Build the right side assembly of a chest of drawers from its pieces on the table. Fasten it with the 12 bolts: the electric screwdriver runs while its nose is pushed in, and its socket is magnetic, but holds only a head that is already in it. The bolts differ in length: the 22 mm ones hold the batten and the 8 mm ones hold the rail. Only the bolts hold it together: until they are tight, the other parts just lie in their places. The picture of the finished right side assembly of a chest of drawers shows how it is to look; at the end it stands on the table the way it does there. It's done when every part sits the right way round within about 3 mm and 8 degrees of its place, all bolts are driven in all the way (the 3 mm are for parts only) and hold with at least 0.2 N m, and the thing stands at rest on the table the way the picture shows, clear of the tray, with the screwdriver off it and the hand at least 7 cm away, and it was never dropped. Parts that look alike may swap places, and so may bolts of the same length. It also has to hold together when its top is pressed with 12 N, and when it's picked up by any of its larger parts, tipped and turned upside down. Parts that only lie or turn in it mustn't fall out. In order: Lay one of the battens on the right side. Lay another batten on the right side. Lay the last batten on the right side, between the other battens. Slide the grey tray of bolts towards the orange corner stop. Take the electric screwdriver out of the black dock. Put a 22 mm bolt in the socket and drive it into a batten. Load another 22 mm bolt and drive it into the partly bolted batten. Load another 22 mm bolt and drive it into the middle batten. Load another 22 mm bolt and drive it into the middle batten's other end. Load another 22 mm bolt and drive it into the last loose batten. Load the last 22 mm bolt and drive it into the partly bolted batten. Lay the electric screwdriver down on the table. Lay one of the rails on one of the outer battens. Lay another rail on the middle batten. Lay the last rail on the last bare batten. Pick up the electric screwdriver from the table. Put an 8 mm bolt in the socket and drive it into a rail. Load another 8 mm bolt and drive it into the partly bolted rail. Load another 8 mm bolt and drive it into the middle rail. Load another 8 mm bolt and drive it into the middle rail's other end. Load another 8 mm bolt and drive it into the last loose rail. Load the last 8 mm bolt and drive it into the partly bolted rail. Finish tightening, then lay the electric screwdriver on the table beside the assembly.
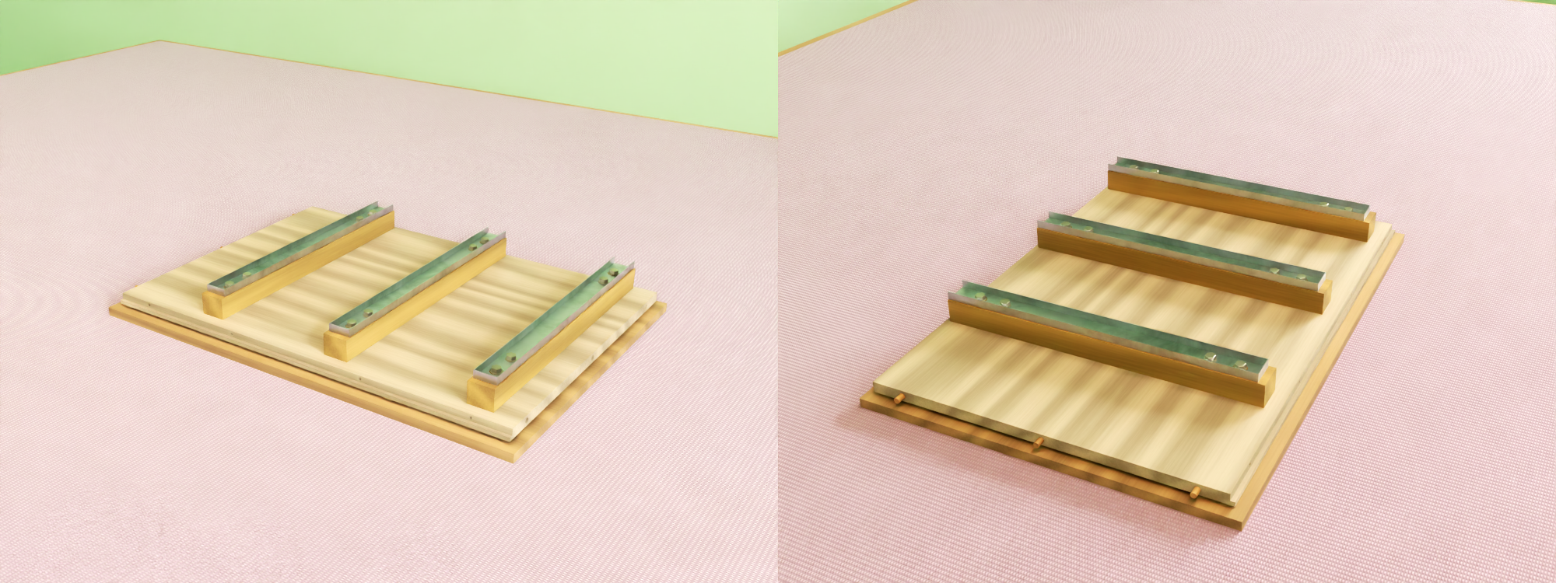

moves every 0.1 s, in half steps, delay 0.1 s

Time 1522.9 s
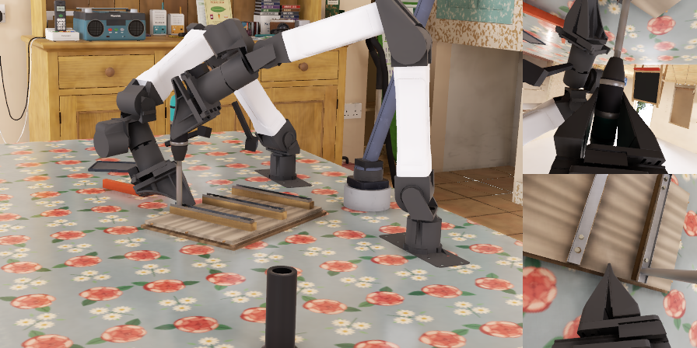C513 R466615670546579460488461409000 L458574661417547530466501406034

hold
hold
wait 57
R492518508 L516526494
R492516508 L515520495493502491500
L504496500497502501500
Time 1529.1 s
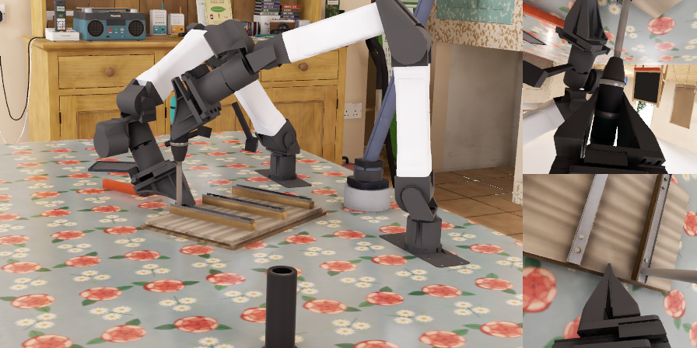C513 R466615670546579460488461409000 L458574661417546530466501406034

L492470503502500512500
R492516508 L485452505504500517500
L480440507506500522500
L481434505506500522500
L482432506
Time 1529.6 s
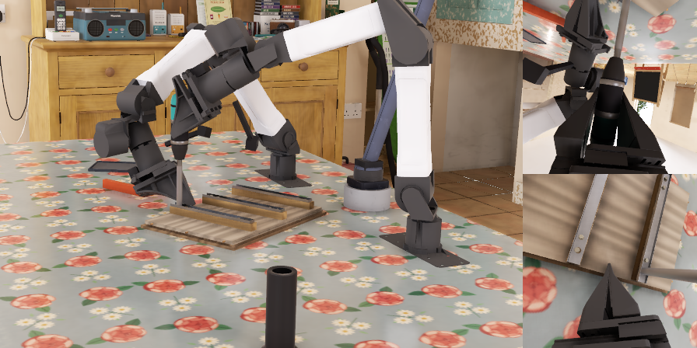C513 R466615670546579460488461409000 L459572661416545531466500406034

L483434504
hold
L487458501
hold
L488464502
hold
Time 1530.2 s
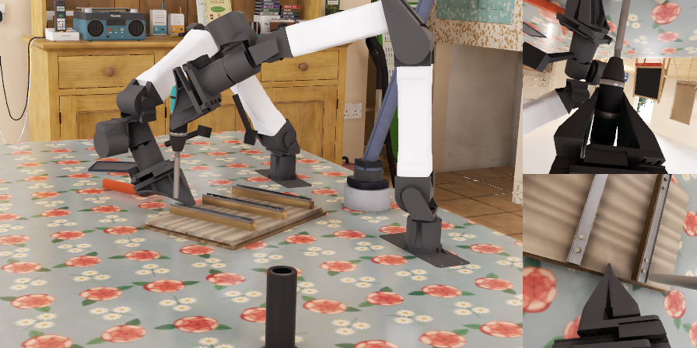C513 R466615670546579460488461409000 L458568661415542531466500406034

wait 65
R494512504505498504500 L490472502502502510500
R500500500500500500500 L493482501501502507500
R501490498499500497500 L496480500
R496482498500502500500 L495466502502502510500
R502468496502502505500 L501448498
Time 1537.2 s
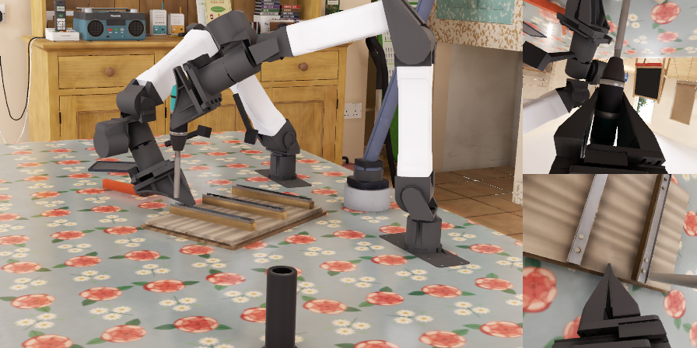C513 R466615670546579460487461409000 L458568660415542531466500406034

R517454486506500511500 L516436487503500512500
R536442472511500520500 L538432473502498512500
R552444455519504528500 L566444456499494506500
R557452453525510534500 L589464444498492504500
R555468458531518539500 L606484434496490498500
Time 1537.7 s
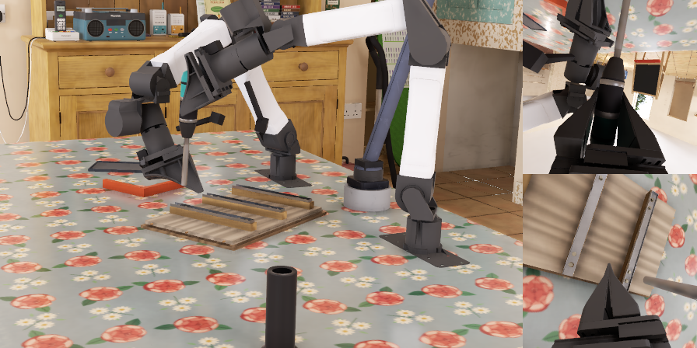C513 R472606664539584462494461408000 L465560656413540530468500405034

R549484467536524543500 L610496430496490498500
R545500465536532543500 L608506431496490498500
R542520462534536543500 L596512439
R539542454531540539500 L572516453498496504500
R528558453525538534500 L545516467
